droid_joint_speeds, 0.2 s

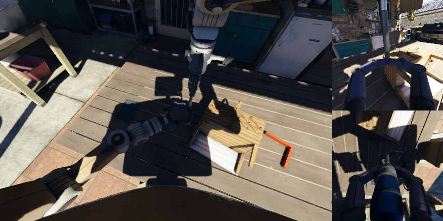R joints 124 -2 -125 80 -60 39 4, 426 -91 344, 0 0 -100, -98 20 0, 22, tips 0 -21 145, 0 18 146. L joints 16 5 -43 79 -19 8 102, 428 -99 221, 50 -87 0, -87 -50 0, 0, tips 0 7 130, 0 -6 130. Torso joints 594. Base. Head 0 55. Camera 89 0 692, 57 0 -82, 0 -100 0

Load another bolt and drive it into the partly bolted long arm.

[0.22, -0.08, -0.38, 0.17, 0.56, 0.18, -1.68, 0.94, 0.000, 0.000, 0.000, 0.000, 0.000, 0.000, 0.00, 0.00, 0.00, 0.00, 0.00, 0.00, 0.00, 1.00, 0.000, 0.000, 0.000, 0.000, 0.000, 0.000, -0.001, 0.000, 0.000, 0.00, 0.00, 0.00]
